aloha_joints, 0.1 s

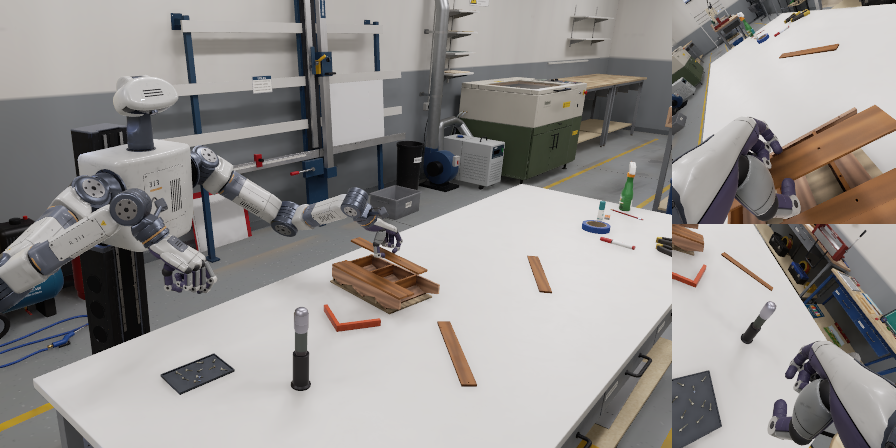R joints 45 68 -19 116 77 -85 14, 501 -342 258, 0 0 -100, 94 35 0, 17, tips 17 24 107, 17 69 107, 6 43 74, -10 41 66, -21 39 59. L joints 46 31 -24 83 5 -99 76, 665 398 118, 17 -3 -98, -39 -92 -4, 21, tips 16 -22 108, 17 -71 107, 6 -45 63, -10 -43 56, -21 -42 51. Torso joints 630. Base. Camera 1277 -1203 815, -42 84 -33, 89 46 3
[0.799, 0.549, -0.420, 1.453, 0.088, -1.735, 1.335, 0.22, 0.016, -0.022, 0.108, 0.017, -0.071, 0.107, 0.006, -0.045, 0.063, -0.010, -0.043, 0.056, -0.021, -0.042, 0.051, 0.778, 1.195, -0.338, 2.018, 1.349, -1.482, 0.245, 0.18, 0.017, 0.024, 0.107, 0.017, 0.069, 0.107, 0.006, 0.043, 0.074, -0.010, 0.041, 0.066, -0.021, 0.039, 0.059, 0.630, 0.000, 0.000, 0.000]

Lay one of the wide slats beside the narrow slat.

[0.797, 0.552, -0.416, 1.450, 0.092, -1.730, 1.333, 0.07, 0.017, -0.040, 0.102, 0.019, -0.054, 0.100, 0.006, -0.045, 0.064, -0.010, -0.043, 0.056, -0.021, -0.042, 0.051, 0.789, 1.187, -0.345, 2.021, 1.342, -1.492, 0.252, 0.18, 0.016, 0.024, 0.107, 0.017, 0.069, 0.107, 0.006, 0.043, 0.074, -0.010, 0.041, 0.066, -0.021, 0.039, 0.059, 0.630, -0.003, -0.011, 0.000]
